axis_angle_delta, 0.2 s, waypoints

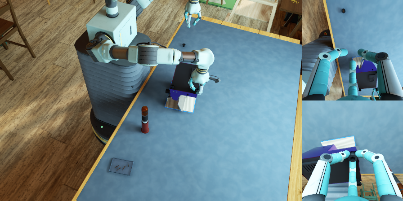R 595 -129 972, 0 1 -100, -52 -86 0, 18, tips 0 -17 146, 15 9 146, -15 8 146. L 404 290 1073, 0 0 -100, 88 48 0, 31, tips 0 23 146, 20 -12 146, -20 -11 146. Base. Camera 713 -1063 2034, -24 57 -79, 92 40 1

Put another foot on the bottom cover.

right position: 0.0 -0.1 -0.9; rotation: 0.49 -0.85 -0.17 0.1; gripper: 0.3; thumb: 0.0 0.4 -0.2; index: -0.5 -0.3 -0.3; middle: 0.5 -0.3 -0.3
left position: 0.0 0.0 0.0; gripper: 3.1; thumb: 0.0 0.0 0.0; index: 0.0 0.0 -0.1; middle: 0.0 0.0 0.0
base: 0.0 0.0 0.0
